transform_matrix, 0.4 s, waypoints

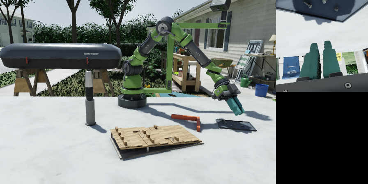R 352 451 79, 67 30 -68, -41 91 0, 11. Camera 1157 4 359, -97 2 -24, 2 100 1
matrix: -0.622 -0.410 0.666 0.352 -0.281 0.912 0.299 0.451 -0.730 -0.001 -0.683 0.079; gripper: 0.011

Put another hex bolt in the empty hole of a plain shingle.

matrix: -0.503 -0.558 0.660 0.333 -0.338 0.830 0.444 0.481 -0.796 0.000 -0.606 0.041
